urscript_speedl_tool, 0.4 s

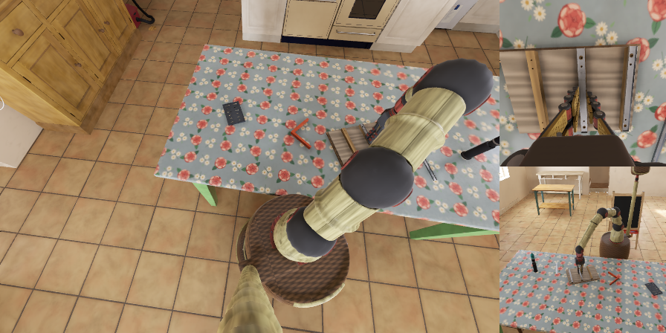R 608 826 523, 0 100 1, 97 0 23, 14. Base. Camera 1637, 0 91 40, 100 0 0

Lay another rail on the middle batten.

speedl(in_tool([0.000, 0.003, 0.000, 0.00, 0.00, 0.00]), a=5)
rq_move(199)
set_base([0.000, 0.000, 0.000])
